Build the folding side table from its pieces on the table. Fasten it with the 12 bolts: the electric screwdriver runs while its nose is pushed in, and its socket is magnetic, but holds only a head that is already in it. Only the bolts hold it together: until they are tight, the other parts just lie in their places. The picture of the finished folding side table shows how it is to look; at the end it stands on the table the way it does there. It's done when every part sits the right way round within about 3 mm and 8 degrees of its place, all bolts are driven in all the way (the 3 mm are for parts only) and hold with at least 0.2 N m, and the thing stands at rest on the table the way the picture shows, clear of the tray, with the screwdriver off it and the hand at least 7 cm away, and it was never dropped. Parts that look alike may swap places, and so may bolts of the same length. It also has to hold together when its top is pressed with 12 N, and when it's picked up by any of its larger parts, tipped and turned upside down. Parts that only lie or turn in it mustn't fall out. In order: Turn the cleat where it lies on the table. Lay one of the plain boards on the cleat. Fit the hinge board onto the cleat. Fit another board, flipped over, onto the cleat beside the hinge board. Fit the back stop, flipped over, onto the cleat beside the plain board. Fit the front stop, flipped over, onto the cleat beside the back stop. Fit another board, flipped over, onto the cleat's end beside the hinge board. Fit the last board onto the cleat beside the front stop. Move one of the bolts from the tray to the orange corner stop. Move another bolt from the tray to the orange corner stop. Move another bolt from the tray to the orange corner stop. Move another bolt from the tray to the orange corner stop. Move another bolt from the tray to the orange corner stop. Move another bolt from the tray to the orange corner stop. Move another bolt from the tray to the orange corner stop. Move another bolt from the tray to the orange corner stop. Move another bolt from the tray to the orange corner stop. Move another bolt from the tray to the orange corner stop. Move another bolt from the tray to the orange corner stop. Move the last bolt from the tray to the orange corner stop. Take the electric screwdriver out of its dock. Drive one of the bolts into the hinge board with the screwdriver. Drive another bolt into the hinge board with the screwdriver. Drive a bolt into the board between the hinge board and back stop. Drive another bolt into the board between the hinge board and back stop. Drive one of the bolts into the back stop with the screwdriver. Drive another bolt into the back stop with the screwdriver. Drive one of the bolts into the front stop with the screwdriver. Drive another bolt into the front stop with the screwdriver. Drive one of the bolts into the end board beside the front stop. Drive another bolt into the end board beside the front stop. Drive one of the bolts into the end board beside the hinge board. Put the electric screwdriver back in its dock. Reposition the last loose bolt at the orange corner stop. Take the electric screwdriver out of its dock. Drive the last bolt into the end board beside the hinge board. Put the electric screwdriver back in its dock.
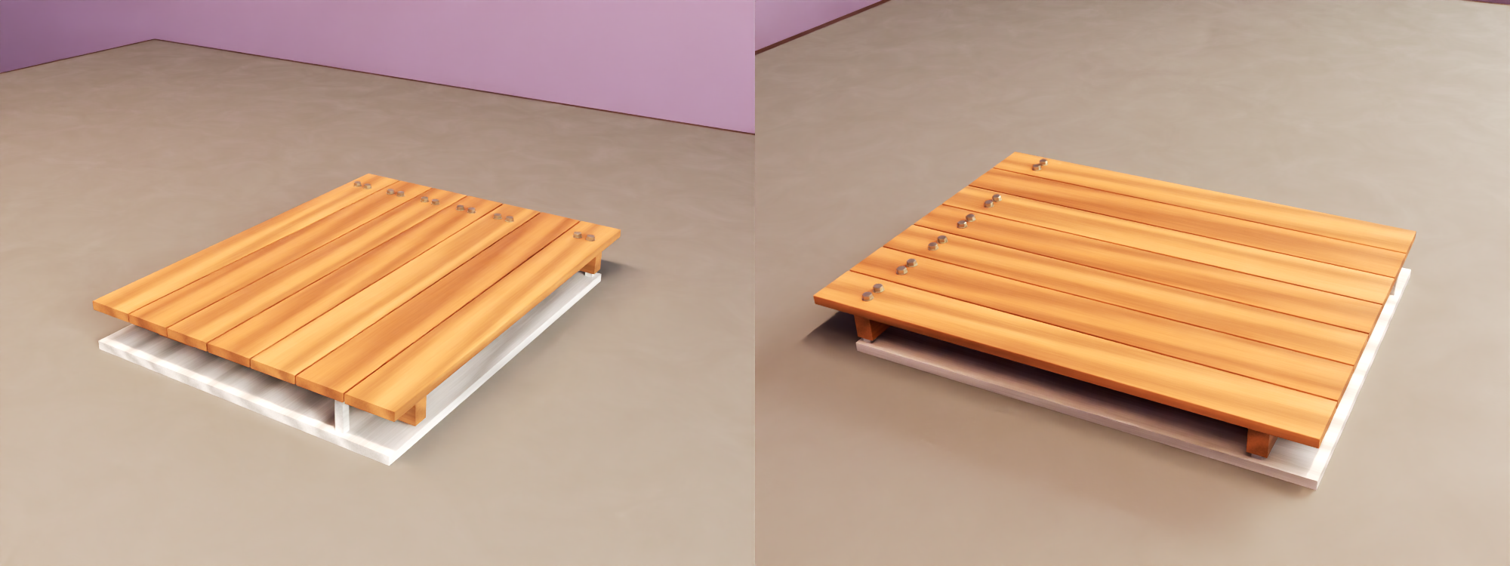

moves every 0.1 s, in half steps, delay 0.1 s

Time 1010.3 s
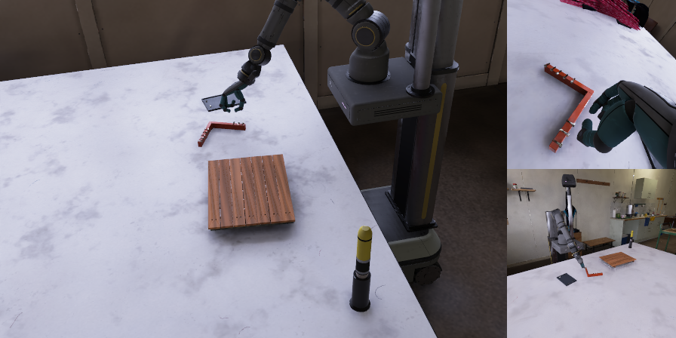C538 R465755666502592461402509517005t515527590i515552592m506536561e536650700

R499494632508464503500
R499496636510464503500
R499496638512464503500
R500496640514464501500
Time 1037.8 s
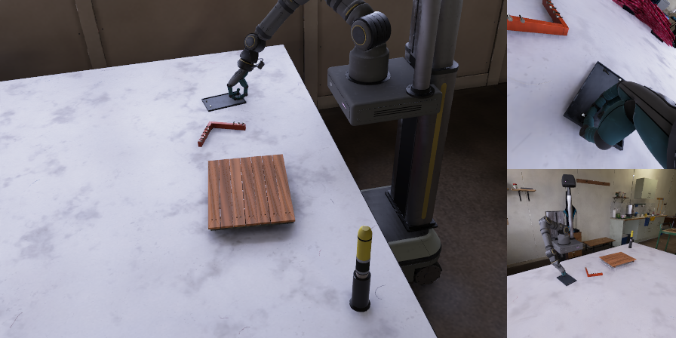C538 R469768708517597482404512474000t515532590i516543592m506536562e543667725

Rt501504498i501495497
Rm500500497
Rm500500497
hold
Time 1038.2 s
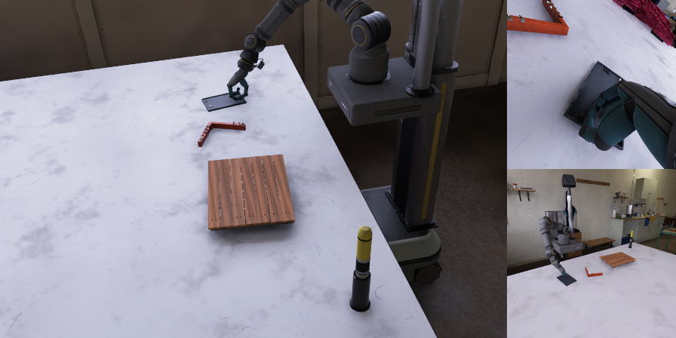C538 R469768708517597482404512474000t515532590i517543592m506536558e543667725

Rm500500497
hold
R500496500m500500497
R500492500502500500500
R500480500m500501498
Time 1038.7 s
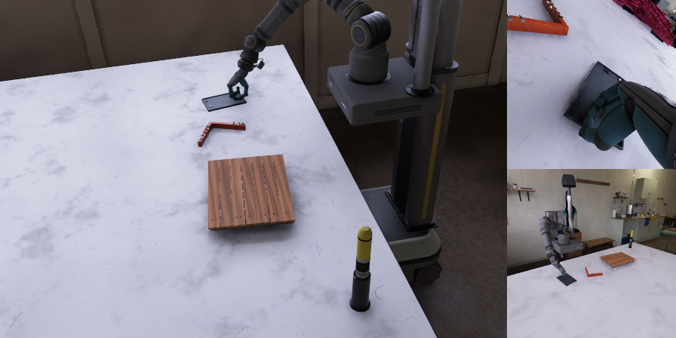C538 R469768708517597482404512474000t515532590i517543592m506536555e543667725

R500466498
R500456498m500501499
R500454500
R500464500
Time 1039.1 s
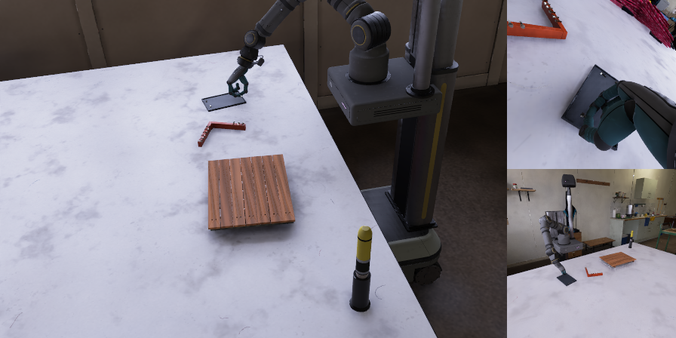C538 R469763708517597483404512475000t515532590i517543592m506538553e544662724

R500478500i500496498
hold
hold
hold
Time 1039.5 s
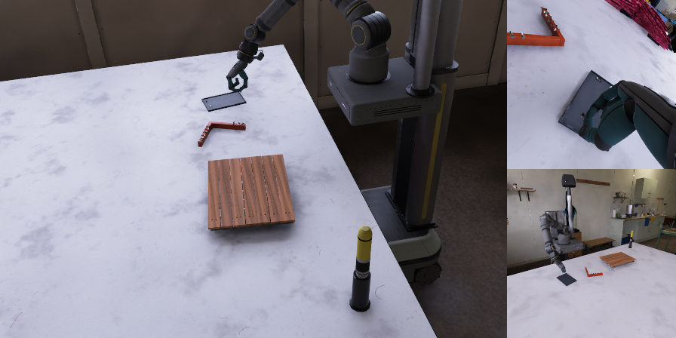C538 R469759708517597483404512474000t515532590i516543592m506538553e545660723

Rt500505498
hold
hold
Ri501495497
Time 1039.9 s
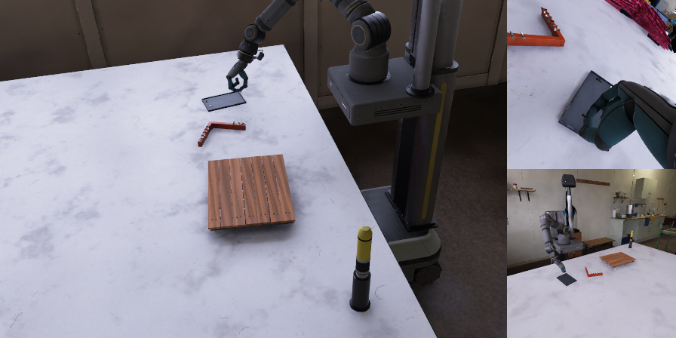C538 R469759708517597483404512474000t515532590i516543592m506538553e545660723

hold
R500496500
R500488500
R500478500
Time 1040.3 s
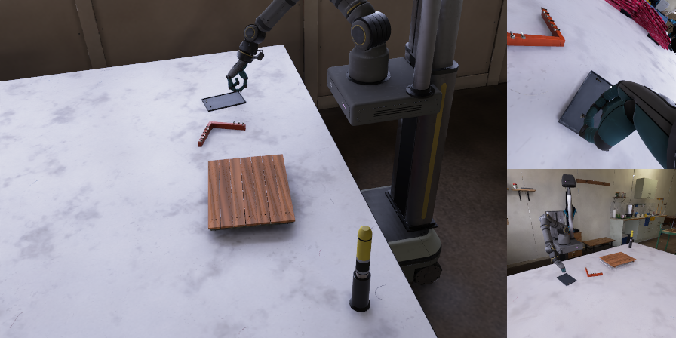C538 R469759708517597483404512474000t514532590i516543592m506538553e545660723

R498468500
R498462500
R498464500
R500472500
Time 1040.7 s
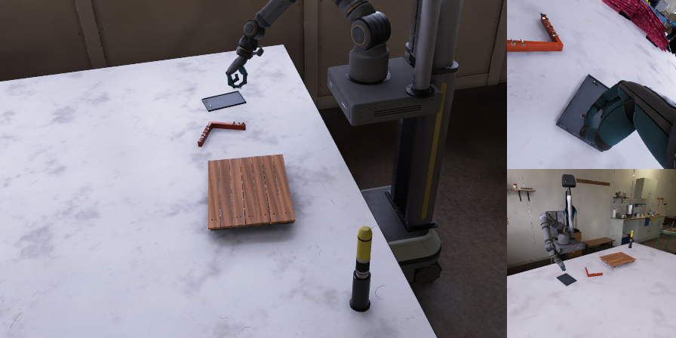C538 R469754709517597483404512474000t514532590i516543592m506538553e547657722

hold
hold
hold
R498498500
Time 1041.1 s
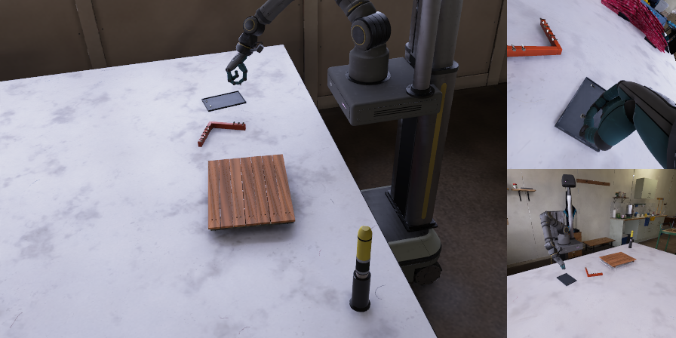C538 R469752709517597483404512474000t514532590i516543592m506538553e547656721

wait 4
B501499500
B506493500
B516483500
B527472500
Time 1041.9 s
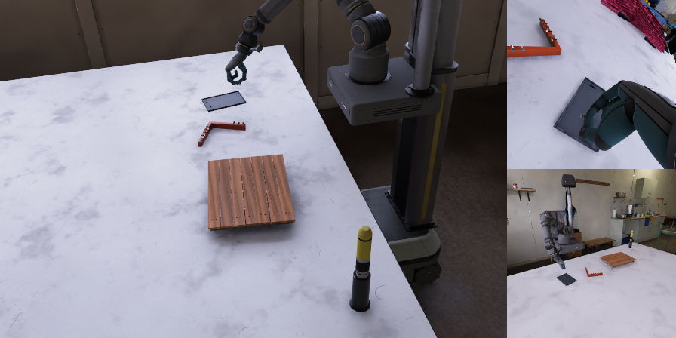C538 R468751709516597483404512474000t514532590i516543592m506538553e544656724

B537463501
B542457501
B544455501
B542457500
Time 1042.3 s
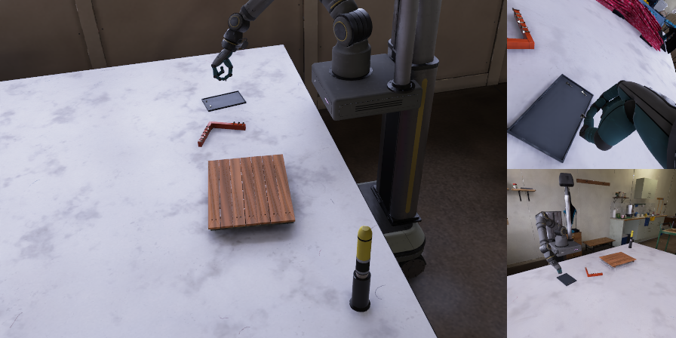C538 R450752722517597483404512474000t514532590i516543592m506538553e526656736

B537462500
B529470500
B519481501
hold
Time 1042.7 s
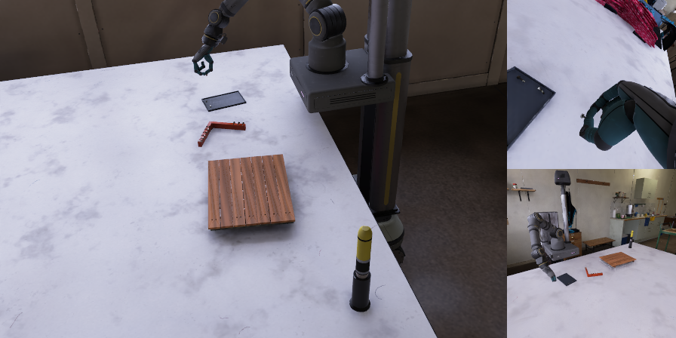C538 R433752733517597483404512474000t514532590i516543592m506538553e512656747

hold
hold
hold
hold
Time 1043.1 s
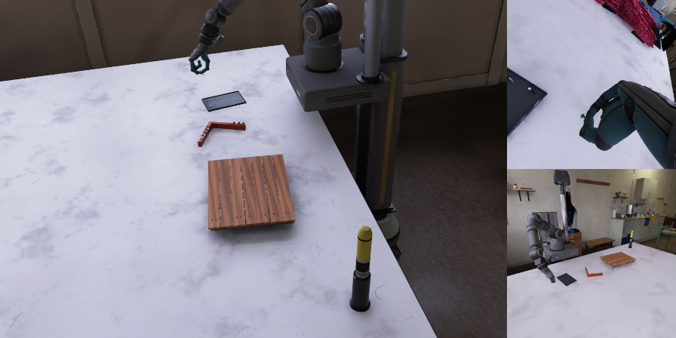C538 R433751733517597483404512474000t514532590i516543592m506538553e511656747

hold
hold
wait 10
R502500494500494500500
R505500488502488498500
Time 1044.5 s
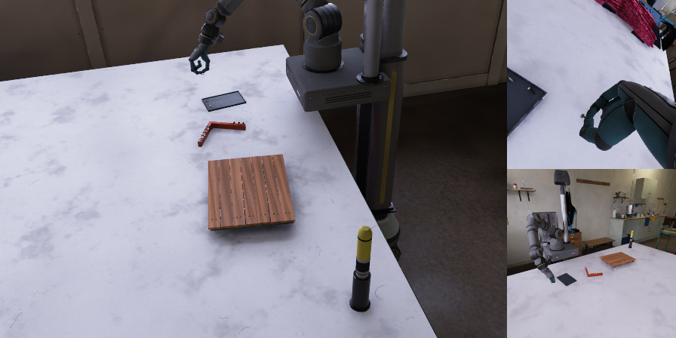C538 R433752733517597483404512474000t514532590i516543592m506538553e511656747

R510500471504472496500t501505497
R515500457508458493500
R518498443508444493500
R522498434508434493500
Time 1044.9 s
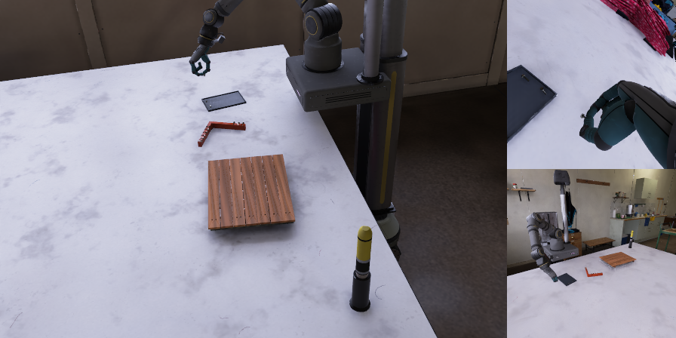C538 R434752729521597488409515461000t514532590i516543592m506538553e510656746

R523498432508430493500
R523498430506428494500t501505498
R525500430506428494500
R527500428504428496500
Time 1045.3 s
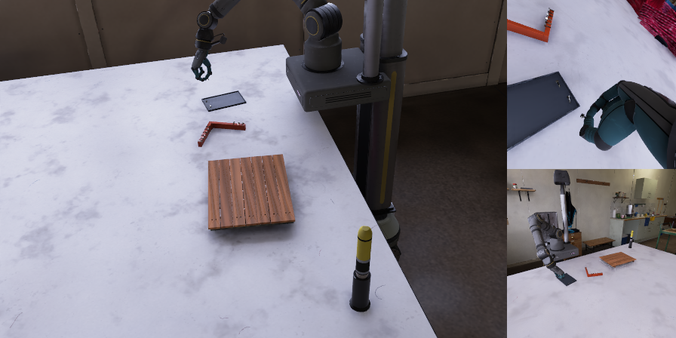C538 R439751718526596502434520428000t514532590i516543592m506538553e506658743

R529500428502428496500
R529500428500428498500
R529500428498428498500
R527500430496428498500
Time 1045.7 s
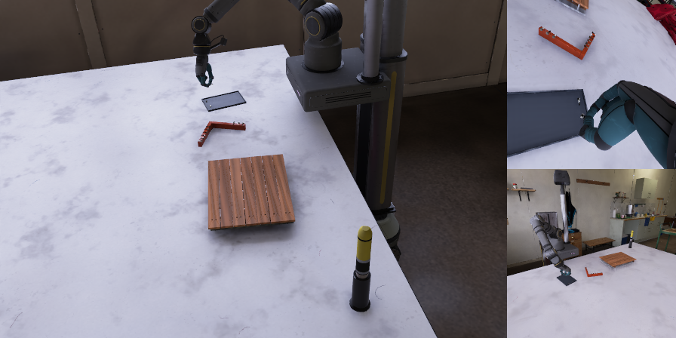C538 R442751709525596512461521410000t514532590i516543592m506538553e503659741

R527500430494428498500
R525500432494428498500
R527500432492428499500
R527500432490428499500
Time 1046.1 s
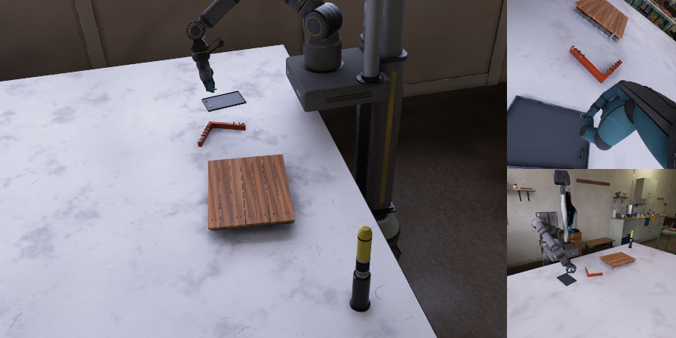C538 R447752697519596518503518402000t514532590i516543592m506538553e497663738

R527502432488428497500
R527500432488430497500
R527502432486430497500
R527500432484430497500
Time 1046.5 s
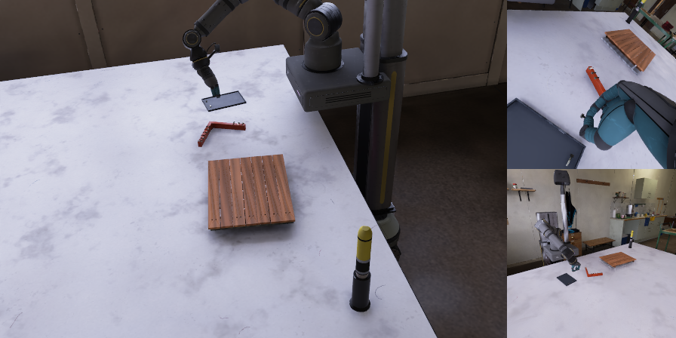C538 R450752688514597518536513407000t514532590i516543592m506538553e493666734

R527500432482430497500t501505497
R527500432480430497500
R528498434480432497500
R528498434480432495500
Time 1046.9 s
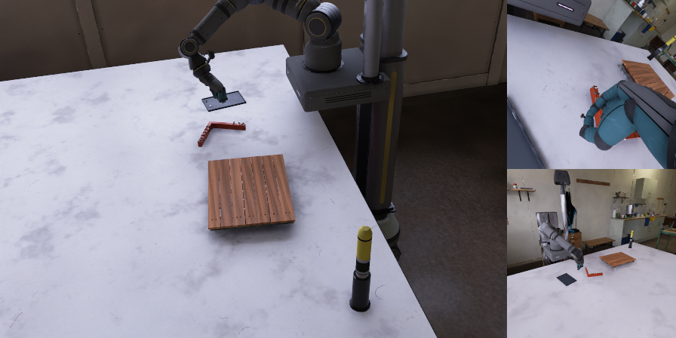C538 R455752676508599512571503429000t515532590i516543592m506538553e488672727

R528498434478434496500
R526500436478434494500e475542452
R524504440478440494500
R521508448480446493500
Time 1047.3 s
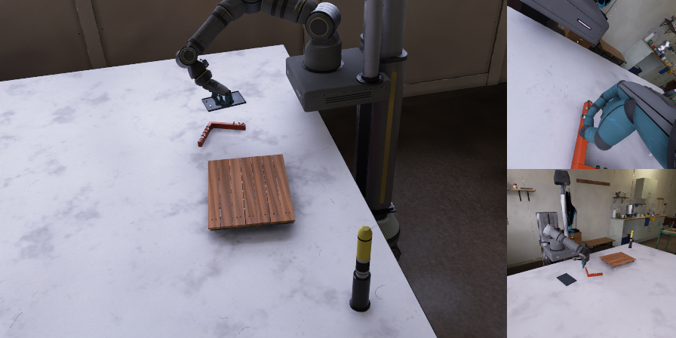C538 R458752667508600504589495455000t515532590i516543592m506538553e485676722

R518512463484460495500
R512514477490474497500
R507512489
hold
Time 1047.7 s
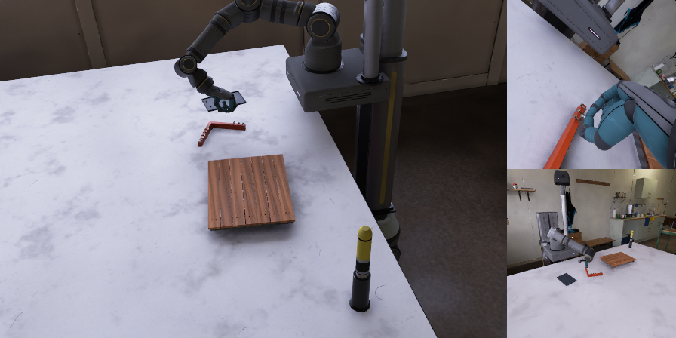C538 R461754661510599498596489476000t515532590i516543592m506538553e482681716

R500504500
hold
hold
hold
hold
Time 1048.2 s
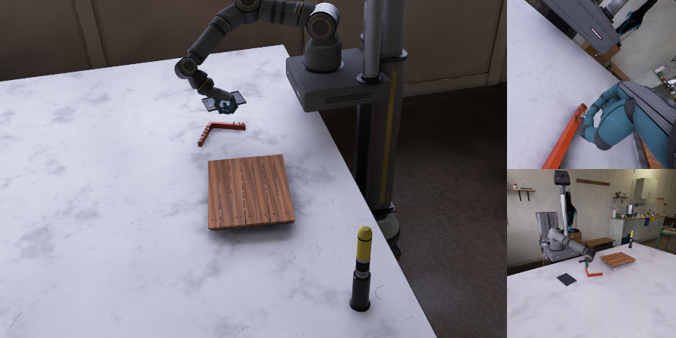C538 R461755661511599498597489477000t515532590i516543592m506538553e482682715

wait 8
R500504500
R500512502
R500524500500498500500
R502536500
R502540498
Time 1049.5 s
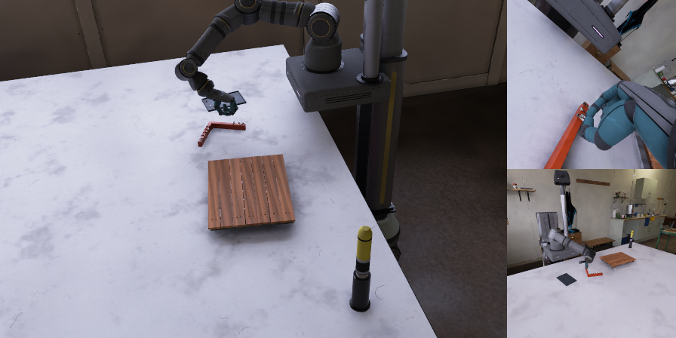C538 R461757661511599498597489477000t515532590i516543592m506538553e482683715

R502536498
R500526498
R500518498
hold
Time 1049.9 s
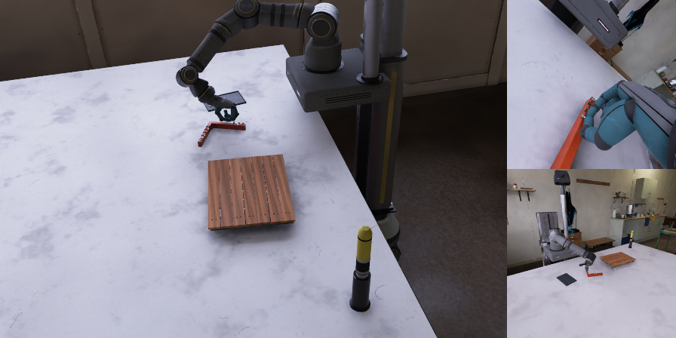C538 R461763660511599498597489477000t515532590i516543592m506538553e481686713

R500504500
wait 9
R500500500
R500502500
hold
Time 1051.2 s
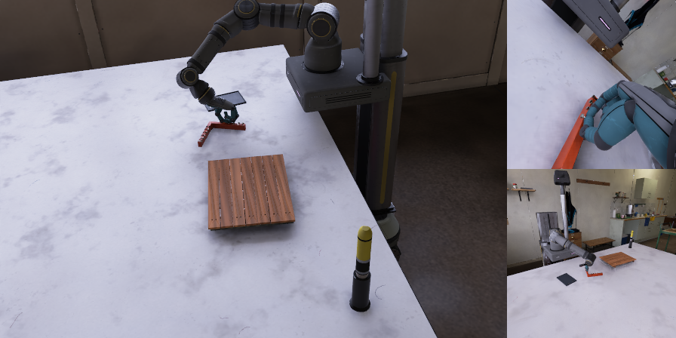C538 R461763660511599498597489477000t515532590i516543592m506538553e481687713

hold
hold
R500500500
R500502498
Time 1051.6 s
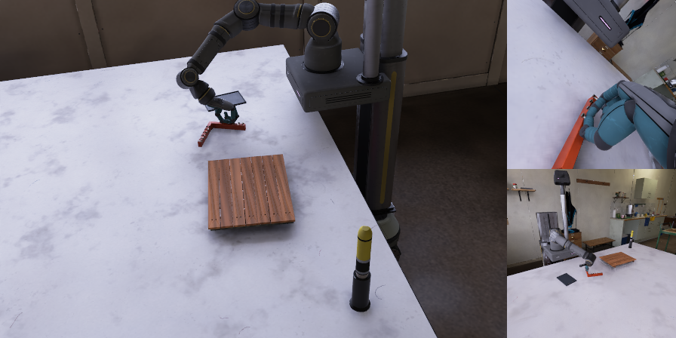C538 R461764660511599498597489477000t515532590i516543592m506538553e481687713

R498502496
R498502494
hold
R500500496
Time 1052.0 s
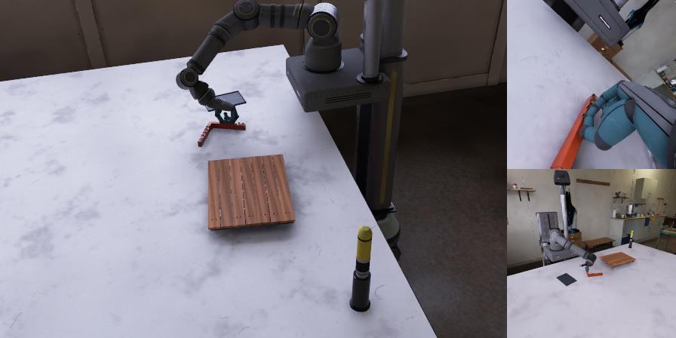C538 R461764659511599498597489477000t515532590i516543592m506538553e481687712

Ri501496498
R500500498t500503499i500498499
Rt500501500i500499500
Rt500499500i500501500
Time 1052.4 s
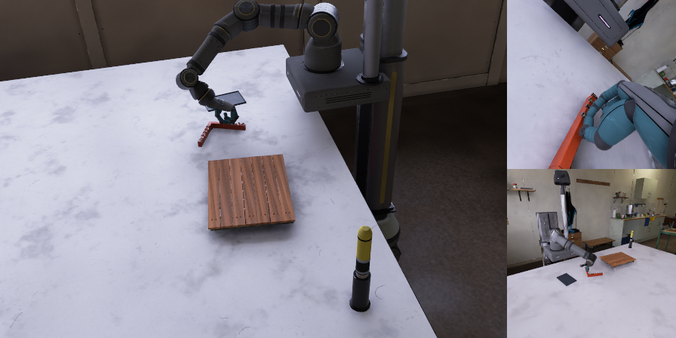C538 R461764659511599498597489477000t515532590i516543592m506538553e480687712

Rt500498500i500502500
Rt500497500i500503500
Rt500496500i500504500
hold
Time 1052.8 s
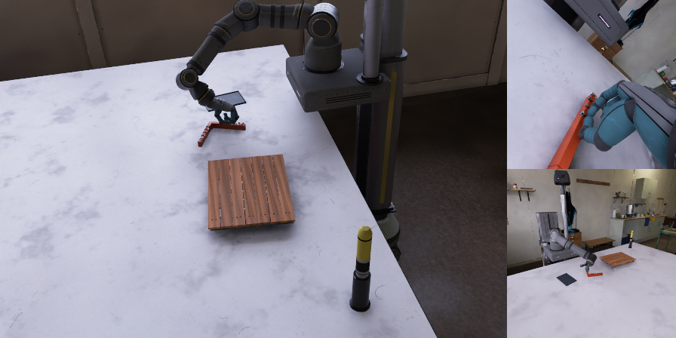C538 R461764659511599498597489477000t515530590i516546592m506538553e480687712

Rt499497500i499501500
Rt499497500
Rt500498501
Rt500498501
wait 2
Rt500499501
hold
Re502468474
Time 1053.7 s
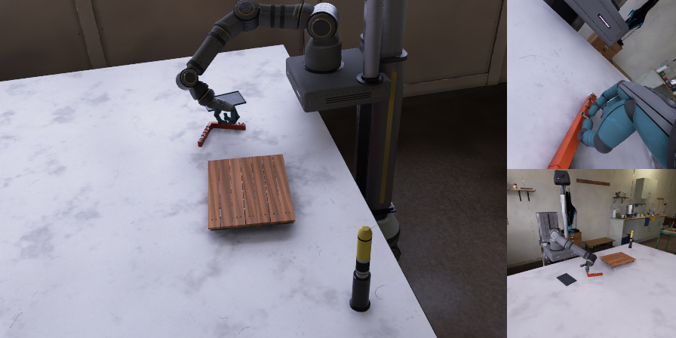C538 R461764659511599498597489477002t514527590i515547592m506538553e480687712

hold
hold
Rt501500501
hold
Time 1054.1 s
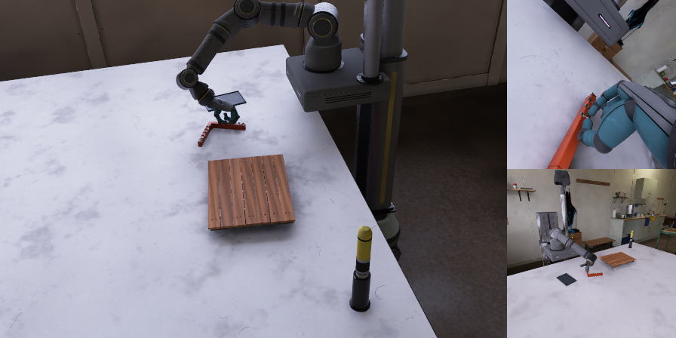C538 R461764659511599498597489477002t515527590i515547592m506538553e481684709

hold
R500500502
R500498502
R500490502t500497501i499505500m500499502
R500476504498502500500t500496501m500500505
R501462508m500500505
R497450516496506496500t500501500i500501500m500500505
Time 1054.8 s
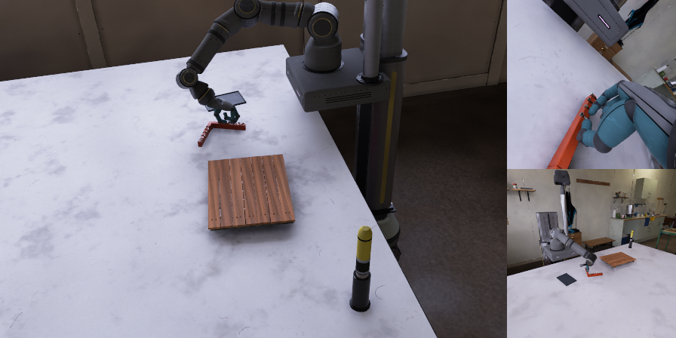C538 R461762659510599497597489477006t515525591i515551592m506537556e481681710

R494448524495512490500m500500505
R485456539491524483500m500499504
R477468548488538477500
R472482554486550473500
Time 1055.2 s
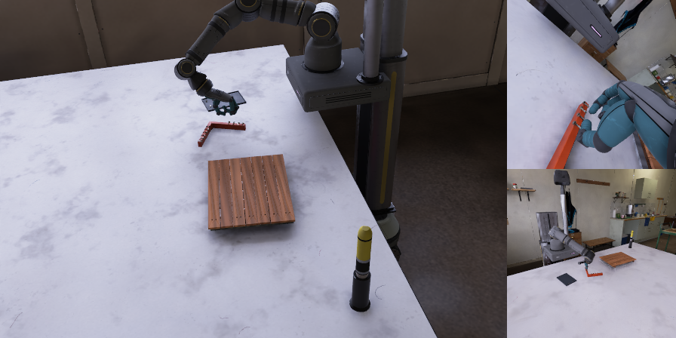C538 R460755663515599493594484470005t515526591i515552592m506536561e482679715

R470490556488558471500
R470496554490562471500
R470496554492566472500
R471498552494568476500
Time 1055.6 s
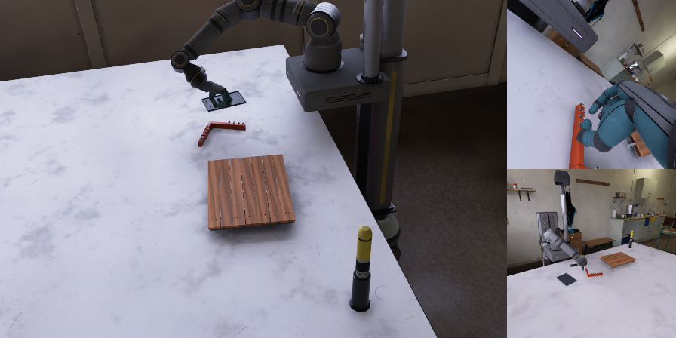C538 R456753670526595481578468446005t515526591i515552592m506536562e484683725

R473496552499570480500
R475496550501570482500
R477496548503570484500
R477498546505572484500
